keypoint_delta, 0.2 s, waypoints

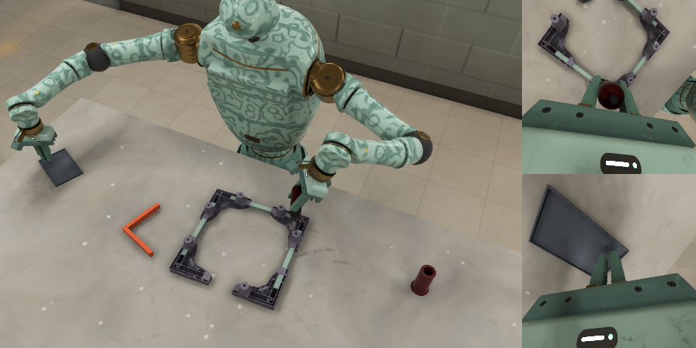R -725 1105 1070, 0 100 0, -100 0 -2, 8. L 85 957 760, -45 89 -3, -7 0 100, 32. Base. Camera 1134, 0 74 67, 100 0 0

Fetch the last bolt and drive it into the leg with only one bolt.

R500500500505499501496500501 L499501500502501489499500509 B500499500
